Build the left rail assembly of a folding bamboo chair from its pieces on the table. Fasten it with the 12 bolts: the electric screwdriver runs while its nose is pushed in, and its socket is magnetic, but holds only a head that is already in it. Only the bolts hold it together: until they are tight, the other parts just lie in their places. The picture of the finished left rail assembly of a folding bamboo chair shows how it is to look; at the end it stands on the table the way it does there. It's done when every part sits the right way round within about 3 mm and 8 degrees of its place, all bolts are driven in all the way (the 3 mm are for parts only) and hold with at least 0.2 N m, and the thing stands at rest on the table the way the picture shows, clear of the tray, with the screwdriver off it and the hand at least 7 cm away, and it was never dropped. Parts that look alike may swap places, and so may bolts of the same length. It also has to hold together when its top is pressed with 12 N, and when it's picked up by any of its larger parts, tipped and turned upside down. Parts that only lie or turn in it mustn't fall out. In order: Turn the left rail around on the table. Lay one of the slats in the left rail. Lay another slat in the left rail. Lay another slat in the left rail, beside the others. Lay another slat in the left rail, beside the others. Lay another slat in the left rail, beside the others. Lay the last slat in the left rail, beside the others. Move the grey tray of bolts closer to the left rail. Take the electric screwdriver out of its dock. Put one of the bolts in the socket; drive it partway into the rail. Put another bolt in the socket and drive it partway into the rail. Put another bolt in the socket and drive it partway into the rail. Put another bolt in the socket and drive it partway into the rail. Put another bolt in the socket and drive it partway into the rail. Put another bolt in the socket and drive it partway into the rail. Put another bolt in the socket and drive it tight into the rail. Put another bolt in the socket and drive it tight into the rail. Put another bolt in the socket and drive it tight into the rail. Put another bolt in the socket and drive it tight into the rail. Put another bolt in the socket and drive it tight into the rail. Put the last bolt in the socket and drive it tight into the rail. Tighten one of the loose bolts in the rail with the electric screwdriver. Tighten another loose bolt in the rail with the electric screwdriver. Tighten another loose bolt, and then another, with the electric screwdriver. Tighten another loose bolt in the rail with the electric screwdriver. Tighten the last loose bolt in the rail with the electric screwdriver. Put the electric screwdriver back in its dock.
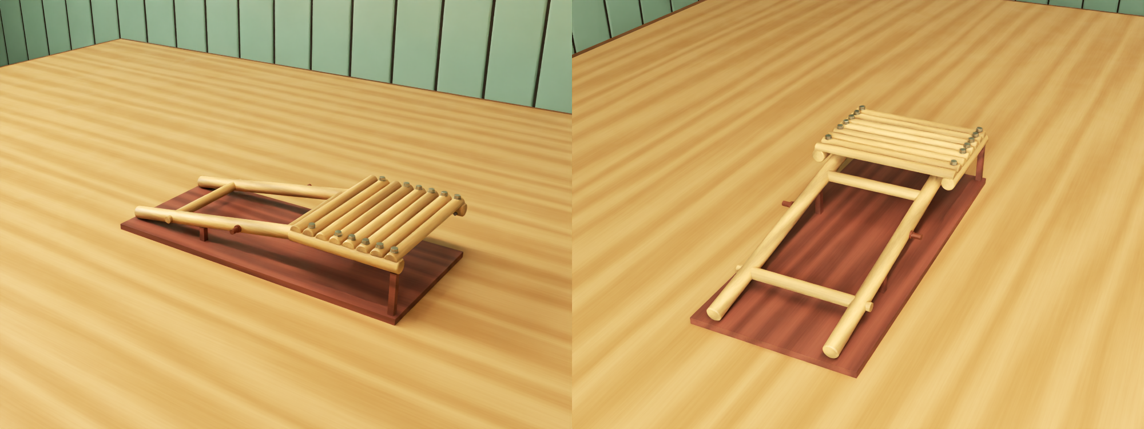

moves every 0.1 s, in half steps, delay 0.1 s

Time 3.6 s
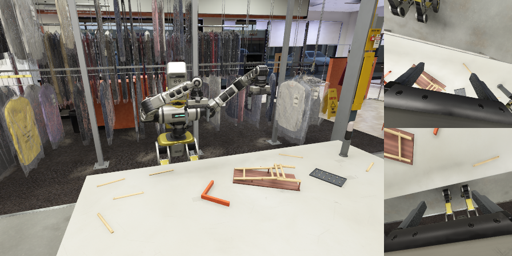C520 R508593529501600500403501474110e443571533 L602583564500600500597500526110e587556629

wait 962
R500498500 L500498500
R500490500 L500490500
R500474500e500474500 L500474500e500474500
R500460500e498456498 L500460500e502456502
R500450500e498446496 L500450500e504446504
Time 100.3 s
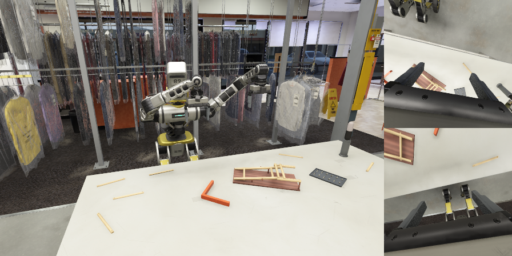C520 R508589528501600500403501474110e443565534 L602579564500600500597500526110e587551629

R500446500e498442496 L500446500e506440502
R500442500e500438494 L500442500e506436504
R500440500e500438490 L500440500e510434504
R500446500e498442488 L500446500e514436506
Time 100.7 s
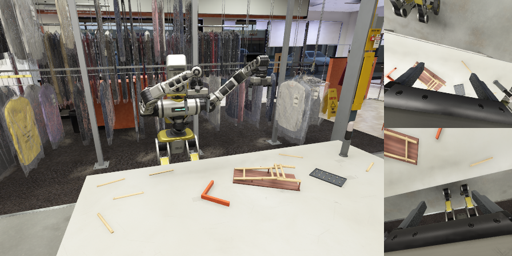C520 R508578528501600500403501474110e443556535 L602568564500600500597500526110e586542628

R502456500e498450484 L500456500e516442508
R502468500e498462482 L500468500e518454508
R502484500e498478484 L500484498e518470508
hold
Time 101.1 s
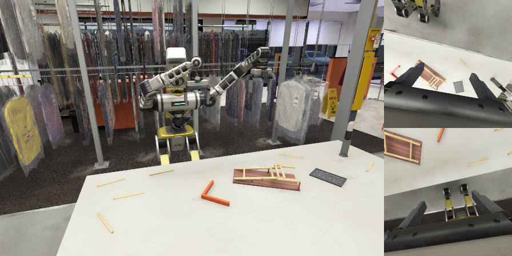C520 R508568529501600500403501474110e443546535 L602558564500600500597500526110e586532628

hold
R498500500
hold
hold
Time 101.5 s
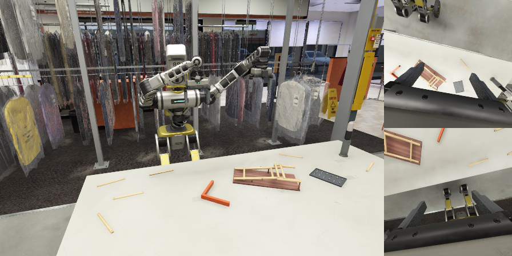C520 R508568529501600500403501474110e443545533 L602558564500600500597500526110e587530629

B501500500
B509500500
B523500500
L502502496 B533500500
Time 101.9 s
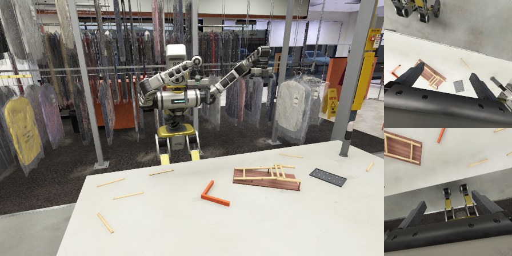C520 R508567527501600500403501474110e443545532 L602557562501600500597500526110e587530627

B533500500
B521500500
R500498506 B506500502
R502498508 L500496512 B498500507
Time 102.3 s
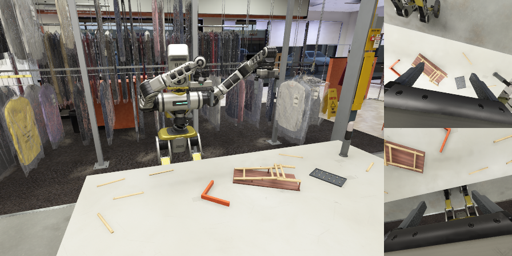C520 R512568514500600501403501474110e447545519 L606558550500600500597500526110e591530615

R510498506500496500500 L506498516500498500500 B498500513
R516500504500496500500 L510502518500494500500 B499500519
R518500506500494500500 L510502522500494500500 B500500526
R518498510500494500500 L510498528500496500500 B500500533
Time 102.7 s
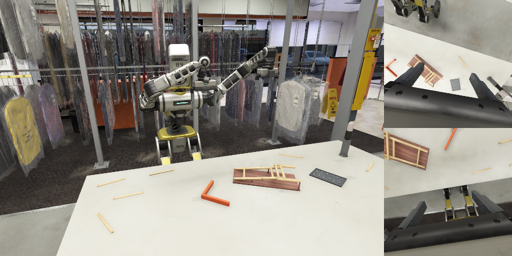C520 R520568519500600501406501466110e455545520 L610558562501600500594499534110e591532626

R518500510500494500500 L510500528500494500500 B500500539
R518502508500494500500 L508500526500494500500 B500500544
R516500510498494500500 L506498526500494500500 B501500550
R514498510498496500500 L504500526500494500500 B501500556
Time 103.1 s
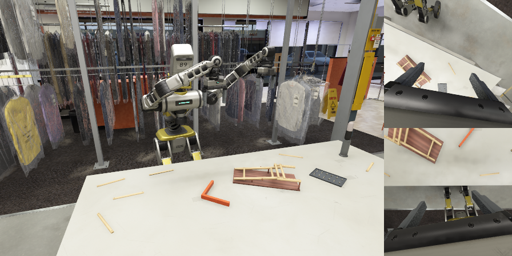C520 R535568528500600501414500449110e471544520 L617558587501600500586500551110e588534645

R514500510500496500500 L504502524500496500500 B500500560
R514500512500496500500 L504500522500496500500 B500500564
R510498510500496498500 L500498522502496500500 B500500569
R510500508500496500500 L500500520502496500500e494498514 B500500572
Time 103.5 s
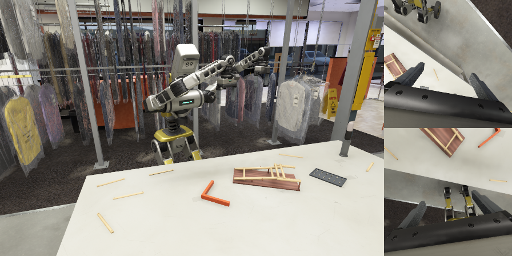C520 R551568542500600501425500433110e486544522 L618558616501600500574500567110e581536664

R508500510500496500500 L498500518500496500500 B500500575
R506500510 L498500514e492496510 B500500578
R504500508500498500500 L498500512500498500500 B500500580
R504500506500498500500 L496498510 B500500581
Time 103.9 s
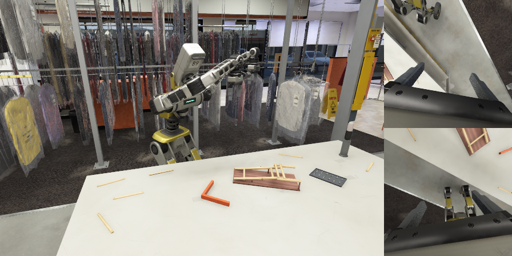C520 R568568566500600501448501414110e512544531 L611558657500600500551500586110e559536695

R502500504500498500500 L498500508500498500500 B500500582
R500500504 L498498504 B500500582
R500500502 L498498502e494494496 B500500582
B500500581
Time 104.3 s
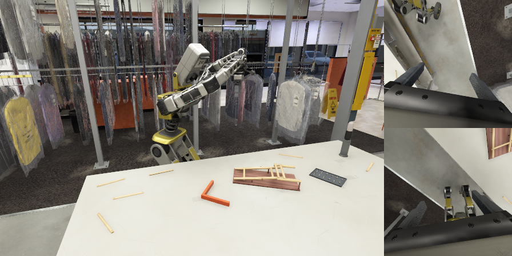C520 R576568592500600501472500404110e531544544 L593558691500600500527500596110e533536713

B500500580
R500498498 L502500496 B500500578
R500500494 L504500494 B500500576
R500500492 L506500494500502502500 B500500573
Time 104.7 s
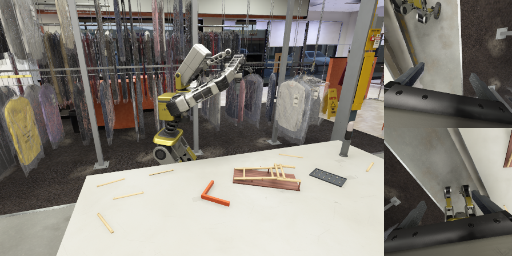C520 R577567613499600500494500400110e542544555 L574558713500600500506500600110e513536722

R500500492500502500500 L508498492e512500500 B500500569
R500500490500504500500 L510500490502504500500 B500500565
R502500488500504500500 L512502490 B500500561
R502500488500504500500 L514500490500504500500 B500500557
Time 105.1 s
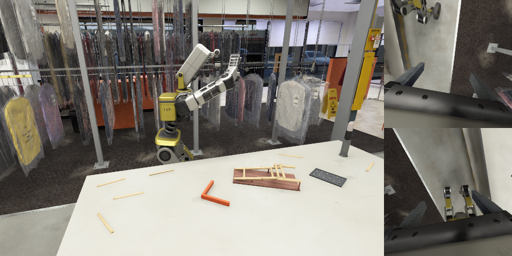C520 R574567634499600500515500401110e555544572 L549558732500600501485499599110e485535727

R502500486500504500500 L516498490e516498498 B500500552
R504500486502504500500 L520500490500504500500 B500500546
R506500484502504500500 L522500490500506500500 B500500540
R506500482500506500500 L522498488500506500500 B500500534
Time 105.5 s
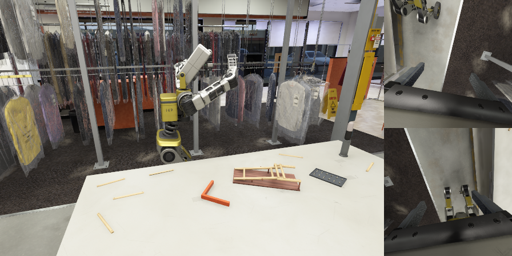C520 R571567644500600501525501403110e560544579 L536558739500600500475500597110e474535727

R506500482500506500500 L524500488500504500500 B500500528
R508500482500506500500 L526500488500504500500 B500500521
R508500482500506500500 L526500488500506500500 B500500514
R506500480500506500500 L526500488500506500500 B500500508
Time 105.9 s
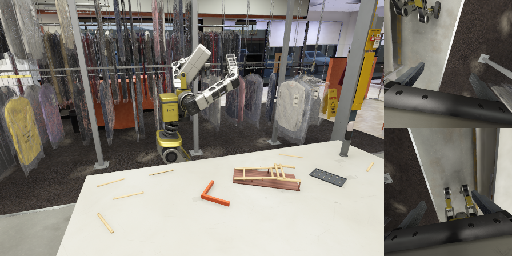C520 R570567648500600501528501404110e565545583 L532558741500600500471500596110e468531725

R506500480500504500500 L526500488500506500500
R506500484500504500500 L522500490500506500500
R506500488500504500500 L516500492
L508500496
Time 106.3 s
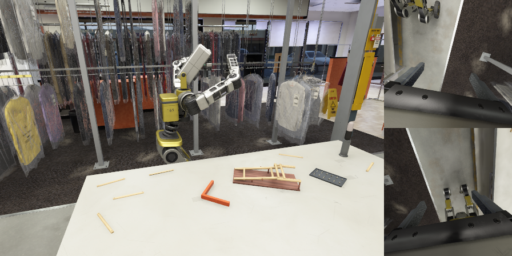C520 R571567645500600501526501403110e566545580 L536558739499600500474500597110e470530724

R500500498 L504500498
R500500498
hold
hold
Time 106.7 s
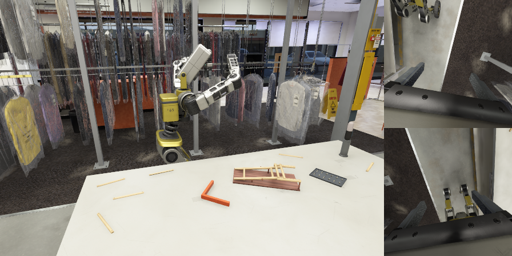C520 R571567644500600501525501403110e567545579 L537558738500600500474500597110e471529724

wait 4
R500502496500502500465
R502506484500506500500e504498480
R506510468500510500500e506492460
R508514450500518500500e506486438
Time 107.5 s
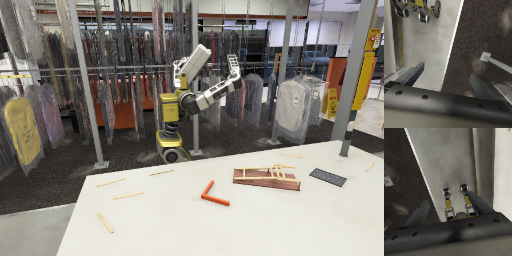C520 R571568642500600501522501403075e568545575 L536558739500600500474500597110e471530724

R512522432500524500500e504480416
R516528416500530500500e496476400
R516530408500534500500e490482396
R516530406500534502500
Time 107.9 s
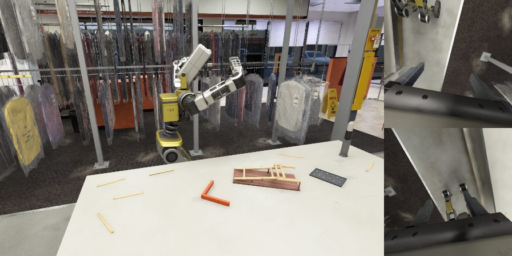C520 R575574626501600501502501400075e567540554 L537558739500600500474500597110e471529724

R518530406500534502500
R520532406500532500500e486522410
R520532408500532500500
R518530408498534500500
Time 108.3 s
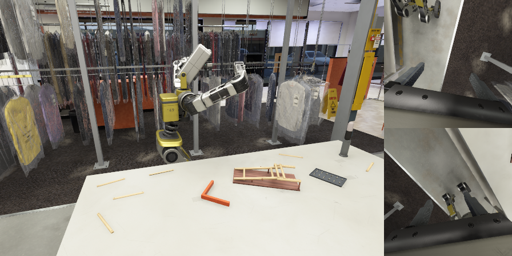C520 R578580607500600501480501402075e566544538 L537558739500600500474500597110e471530724

R518532406498534500500
R518530406500534500500
R518530406500534500500
R518530406498534502500e460528434
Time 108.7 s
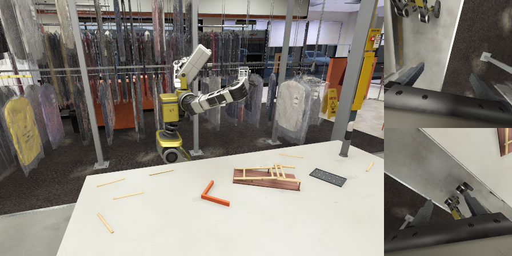C520 R583588584501600501452501412075e558553516 L537558738500600500474500597110e471530724

R518532406498532502500
R516532404500532500500
R516534404500534500500
R518534406498534500500
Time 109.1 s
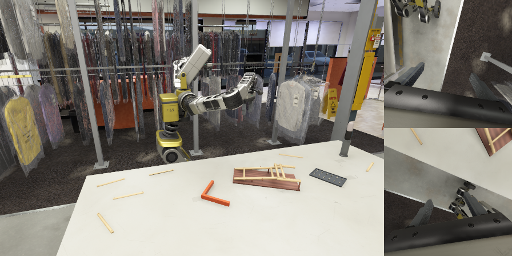C520 R587594565500600501433501425075e551559505 L537558739500600500474500597110e471530724

R518532406498534500500
R516532406500534500500
R514534406500534500500
R516534408498532500500
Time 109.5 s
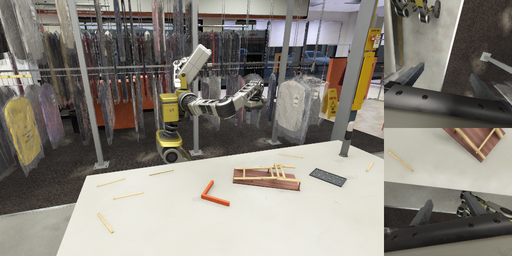C520 R591603541500600501414501448075e538569494 L536558738500600500474500597110e471530724

R518532410498532500500
R518530408500534500500
R518530406500534498500
R518530406498534498500
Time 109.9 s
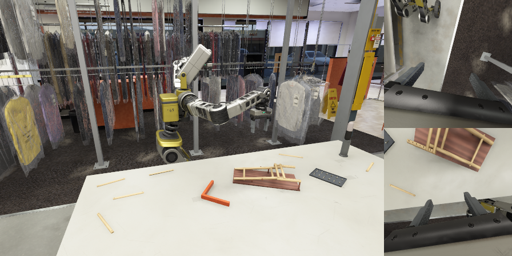C520 R595609523500600501405500469075e533573491 L537558739500600500474500597110e471530724

R518530406498534500500
R516532406500534500500
R516532406500532500500
R516530404498532500500
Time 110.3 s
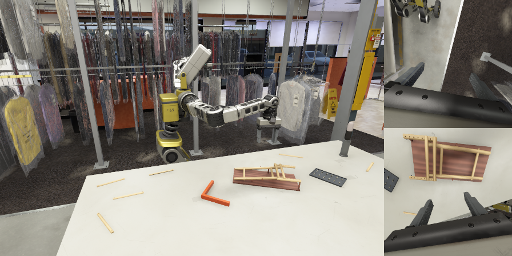C520 R599616502500600501400500495075e529575489 L537558739500600500474500597110e471530724

R516528412498532498500
R516526424498528498500
R514520440498522500500
R510514460498514500500
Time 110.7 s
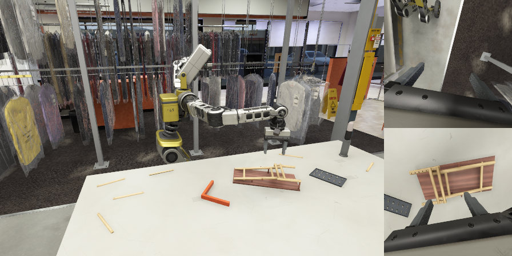C520 R603623481500600500402500521075e532575491 L536558738500600500474500597110e471530724

R508508478500508498500
hold
hold
hold
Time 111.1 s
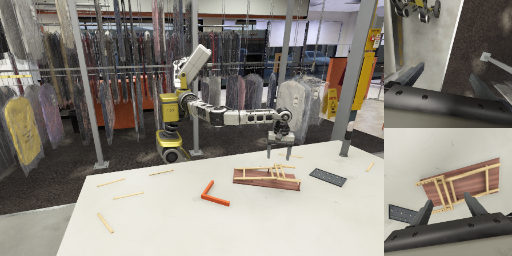C520 R604625476501600501404500526075e533575491 L537558738500600500474500597110e471530724

hold
hold
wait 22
R500500500500500500475
R504508502
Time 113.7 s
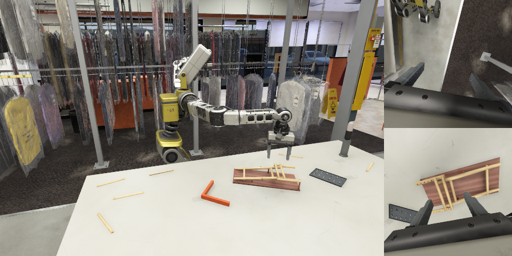C520 R604625477501600500403501526061e533575491 L537558739500600500474500597110e471530724

R510520504500498500500
R516536508
R520552512500498500500
R520562514500496500500
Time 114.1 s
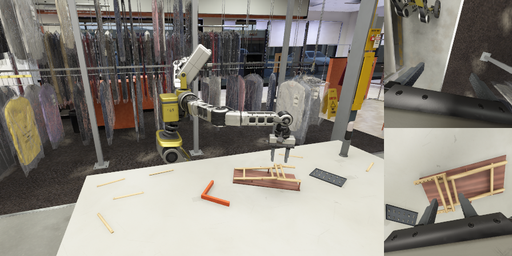C520 R607632478501600500403501525050e536576493 L536558739500600500474500597110e471530724

R518562516500496500500
R512550512
R506536508
R502524504
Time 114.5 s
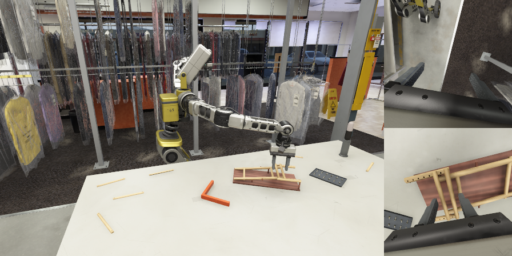C520 R610644481500600500403500523050e540578494 L537558739500600500474500597110e471530724

R502514502
R500506500
hold
R500500500500500500460
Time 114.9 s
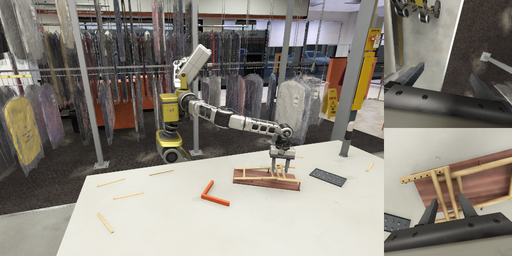C520 R610646481501600500403501523050e540579495 L537558739500600500474500597110e471530724

R500500500500500500460
R500500500500500500461
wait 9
R500498500
R500494498
R500486500
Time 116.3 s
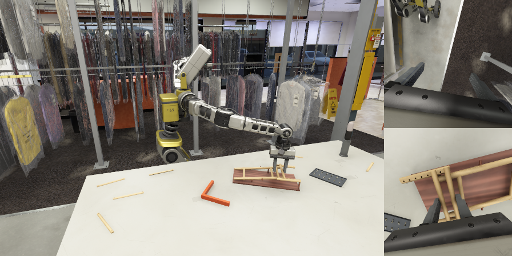C520 R610646481501600500403501523037e540579495 L537558738500600500474500597110e471530724

R500480502
R498472502500498502500
R498466500
R498464500500494502500
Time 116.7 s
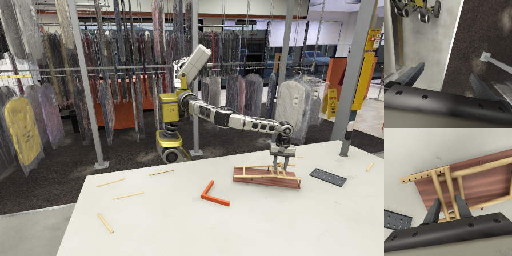C520 R610642481501600500403501523037e539578494 L537558738500600500474500597110e471530724

R494468502500488502500
R488478502500480500500
R482488502500474500500
R480494502502470500500
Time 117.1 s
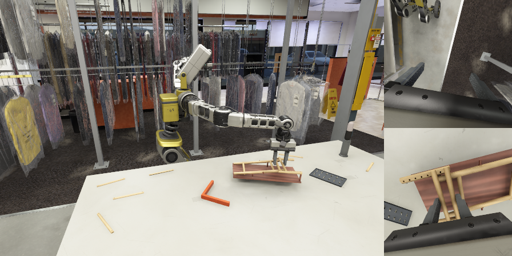C520 R609635481500600500401500513037e537577493 L537558739500600500474500597110e471529724

R480498504502466502500
R478500504500466502500
R478500504500466502500
R478500504500466502500
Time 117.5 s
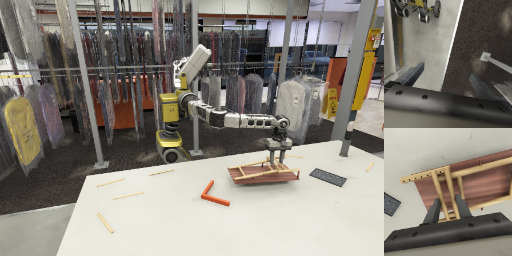C520 R604635482501600500401501488037e532577491 L537558738500600500474500597110e471529724

R478500504500466502500
R478498502500466500500
R476498502500466500500
R478498504500466502500
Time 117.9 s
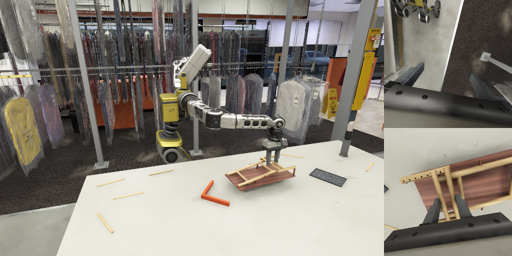C520 R599635483501600500408501462037e527578489 L537558738500600500474500597110e471529724

R480498504500466502500
R480498504500466502500
R478498504500466502500
R478498504500466500500
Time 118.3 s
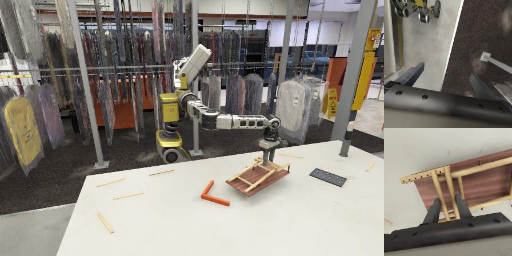C520 R595635483500600500421500438037e522578487 L537558738500600500474500597110e471530724

R478498504500466500500
R478498502500466502500e478508496
R478500502500466502500
R478498502500466500500
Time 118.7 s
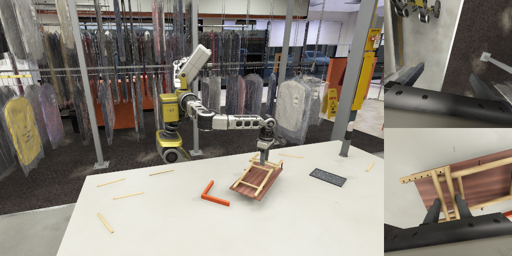C520 R590635484500600500441501419037e517578486 L536558739500600500474500597110e471530724

R478498502500466500500
R478500502498466502500
R480500504498466502500e480508498
R480498504500466500500 Le498496502
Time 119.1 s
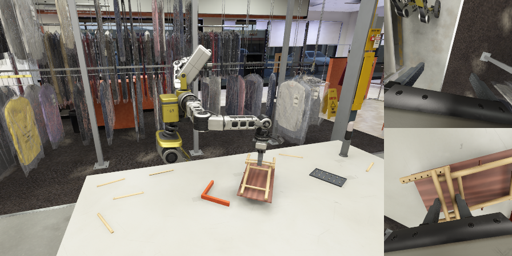C520 R584635485500600500468500405037e511580485 L537558738500600500474500597110e472530723

R480498504500466500500e478506498
R478500502500466500500 Le498496502
R478500502498466502500e478510500
R478498504498466500500
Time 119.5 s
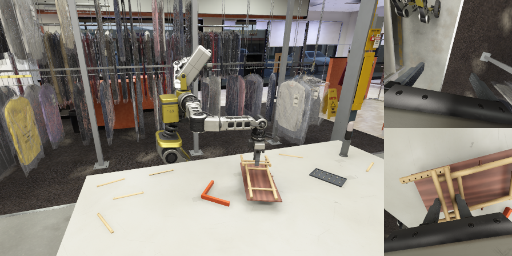C520 R580635485501600501491501400037e508579485 L537558738499600500474500597110e472530723

R478500504500466500500
R478498504500466500500
R478498502498466500500
R480498502498466500500
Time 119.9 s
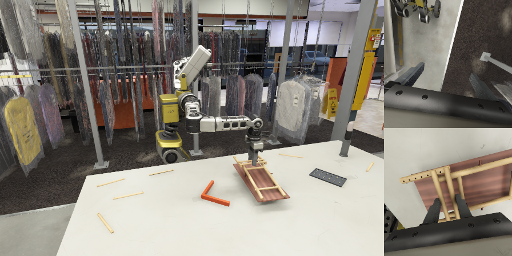C520 R575635486501600501522500402037e501581485 L537558738500600500474500597110e472530723

R480498502500466500500
R480498502500466500500e480508502
R478500502498466500500
R480500502498466500500
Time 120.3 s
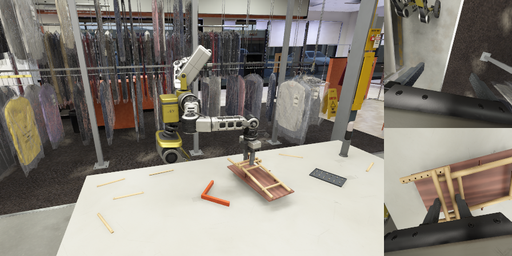C520 R571635486501600501544500410037e498581485 L537558738500600500474500597110e472530723

R478498502500466500500
R478498504500466500500
R478498504498466500500
R482498504498470500500
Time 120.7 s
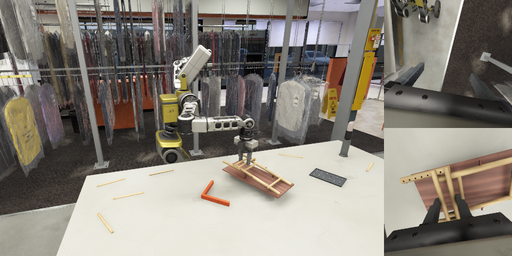C520 R566635487501600501567500425037e493581485 L537558738500600500474500597110e472530723

R484500504500474500500e484508504
R488500502500482500500
R494500500500488500500
R496500500
